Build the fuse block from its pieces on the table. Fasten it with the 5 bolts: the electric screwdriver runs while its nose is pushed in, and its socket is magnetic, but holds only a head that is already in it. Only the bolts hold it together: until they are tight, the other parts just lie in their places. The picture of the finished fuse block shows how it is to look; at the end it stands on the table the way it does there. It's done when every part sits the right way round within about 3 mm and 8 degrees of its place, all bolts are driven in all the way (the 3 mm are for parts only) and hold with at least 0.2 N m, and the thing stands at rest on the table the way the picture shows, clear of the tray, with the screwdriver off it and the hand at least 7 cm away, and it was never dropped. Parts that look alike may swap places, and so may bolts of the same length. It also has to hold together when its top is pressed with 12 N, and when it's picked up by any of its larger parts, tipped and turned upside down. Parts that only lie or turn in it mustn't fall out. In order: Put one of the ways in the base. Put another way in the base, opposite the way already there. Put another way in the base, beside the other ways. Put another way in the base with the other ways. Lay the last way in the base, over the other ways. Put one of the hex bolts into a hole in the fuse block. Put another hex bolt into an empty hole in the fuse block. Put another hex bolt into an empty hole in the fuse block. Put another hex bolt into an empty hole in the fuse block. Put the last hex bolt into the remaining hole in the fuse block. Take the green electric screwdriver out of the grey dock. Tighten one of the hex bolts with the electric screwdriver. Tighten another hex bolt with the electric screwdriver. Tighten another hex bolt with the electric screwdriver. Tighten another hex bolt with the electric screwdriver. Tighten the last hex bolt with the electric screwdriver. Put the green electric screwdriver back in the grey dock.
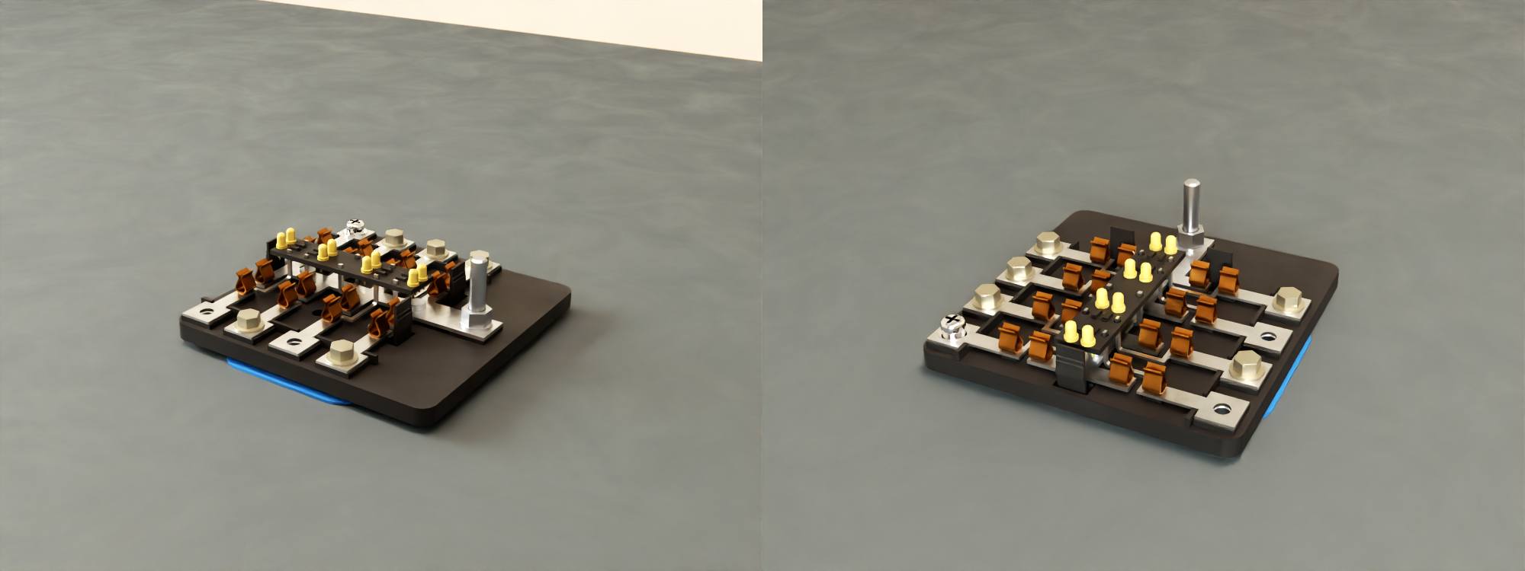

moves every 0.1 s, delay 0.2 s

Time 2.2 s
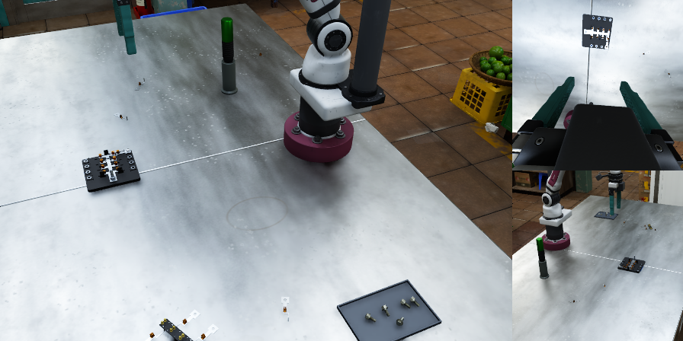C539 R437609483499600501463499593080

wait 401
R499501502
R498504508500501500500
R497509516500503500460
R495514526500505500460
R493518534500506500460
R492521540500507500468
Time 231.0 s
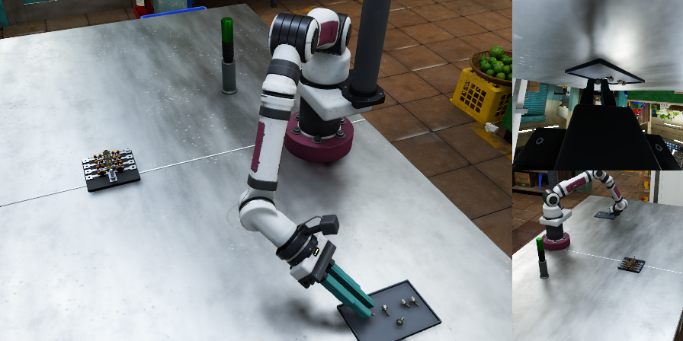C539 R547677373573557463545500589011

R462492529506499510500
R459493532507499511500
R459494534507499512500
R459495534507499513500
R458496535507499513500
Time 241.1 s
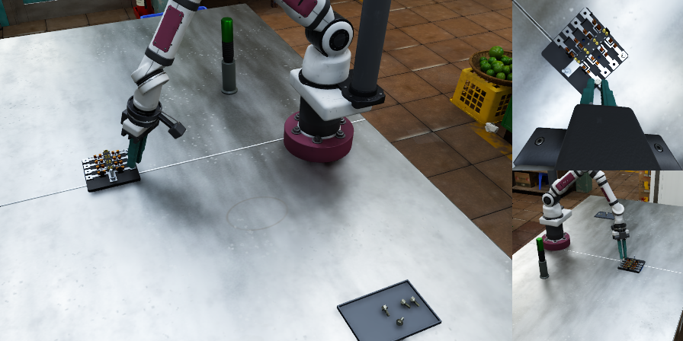C539 R431677472470594515546500589011

R499500500498500497500
R499500500499500498500
R500500500
hold
R500500500
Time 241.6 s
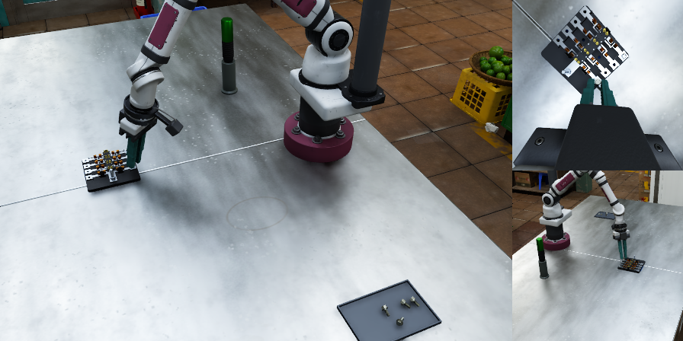C539 R431677472474596513546500589011

hold
R500502500
R500504500
R500504500
hold
hold
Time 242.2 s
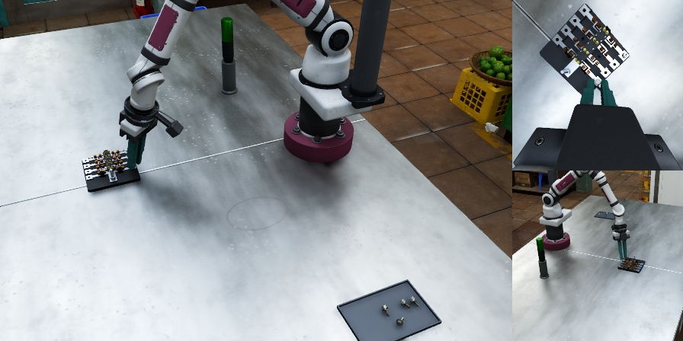C539 R431679473474596513546500589011

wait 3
R500502500
R500503500500500500514
R499502500500500500505
hold
hold
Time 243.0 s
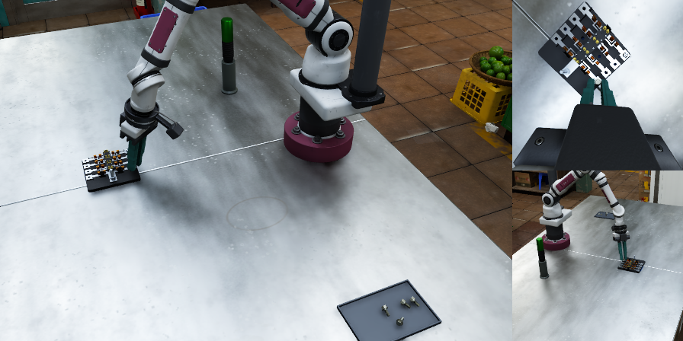C539 R431680472474596513546500589011

hold
hold
hold
hold
hold
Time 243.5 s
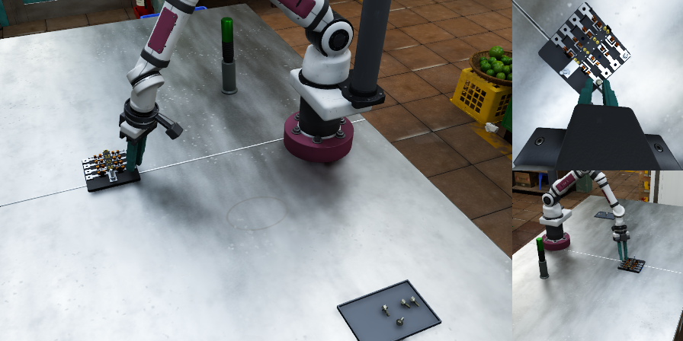C539 R430680472474596513546500589016

hold
hold
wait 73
R500499500
R501495500
R503490498500499500500
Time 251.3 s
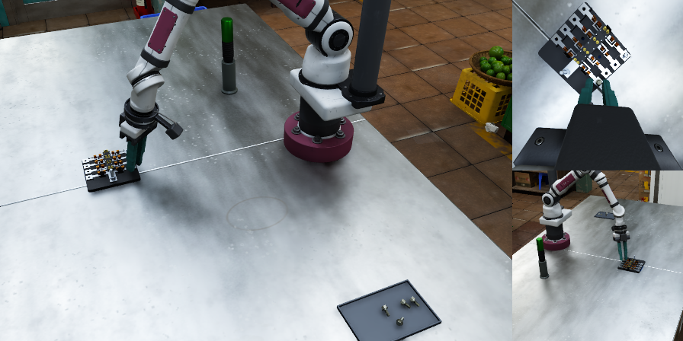C539 R430680472474596513546500589016

R507486495499496500500
R514485490499492500505
R524486483500487499500
R532489476500482499500
R538492472500479498497
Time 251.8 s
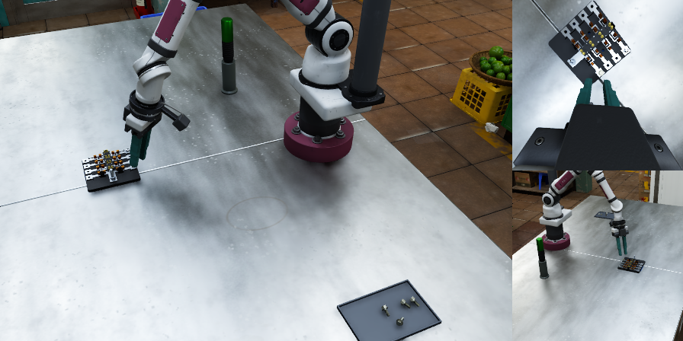C539 R435673469473596510538501592021

R542494471500477498500
R544496470500476498500
R545498469500476498500
R545499469500476497500
R545499469500476497500
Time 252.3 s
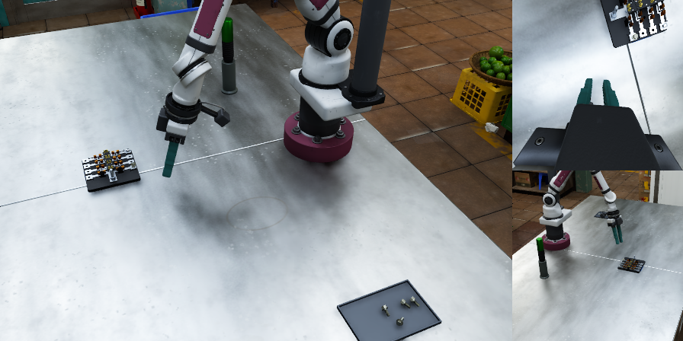C539 R456669454472596500499500600018

R544499468500476497500
R543500468500476498500
R544501469500476498500
R544502469500476497500
R544503468500476497500
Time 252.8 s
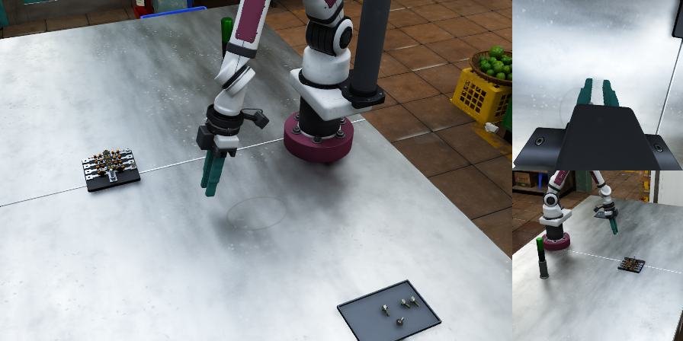C539 R478668436476597490457499590018

R544504468500476497500
R544504469500475498500
R544504470500475498500
R544504469500476498500
R544505468501476498500
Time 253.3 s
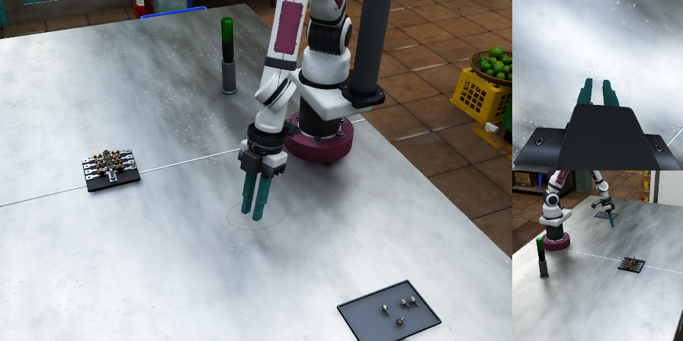C539 R500669419484597483423499563018

R544505468501476498500
R544505469500476498500
R544505469500476498500
R544506468500476498500
R544506468501476498500
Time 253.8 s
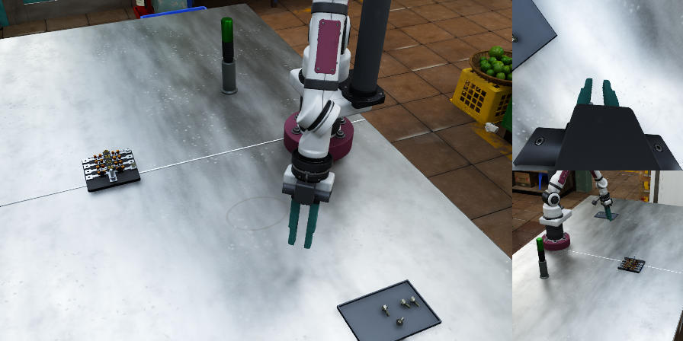C539 R522671402493598481403498525018

R544506469501476498500
R544507468500476499500
R541508469500477499500
R536509474500480499500
R529509479500484499500
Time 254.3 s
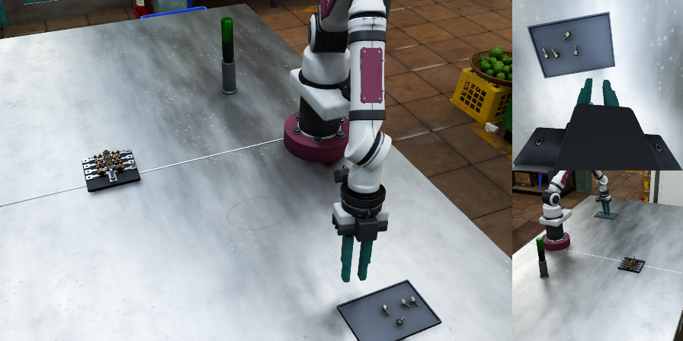C539 R545675385502598483402499483018

R519507486499490499500
R510505492499494499500
hold
hold
hold
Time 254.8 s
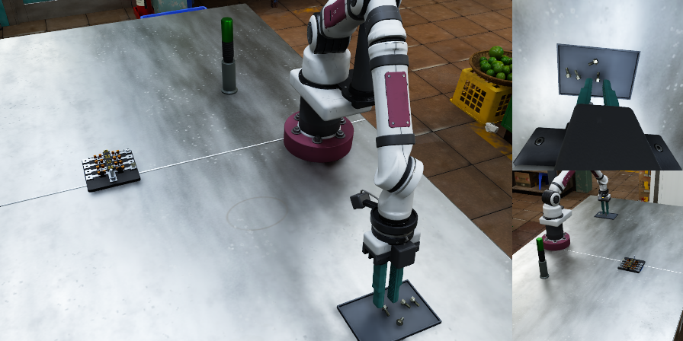C539 R555678377506599484407499462018

hold
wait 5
R500501500
R500504500
R500508500500501500500
R500509500
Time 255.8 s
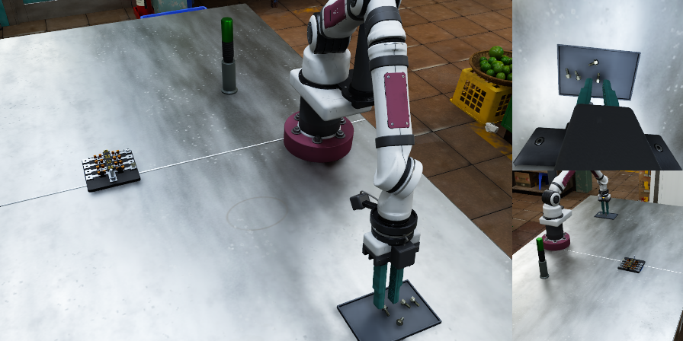C539 R555678377506598484407499462018

R501508500
R501505500
R500502500
hold
R500500500500500500482
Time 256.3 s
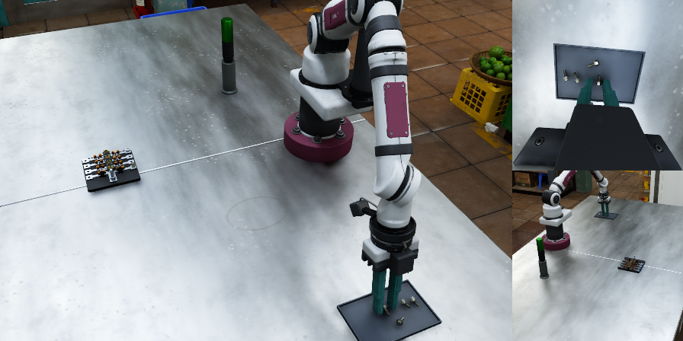C539 R555682377506598484407499463018

hold
hold
hold
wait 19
R500497500
R499493501500501500500
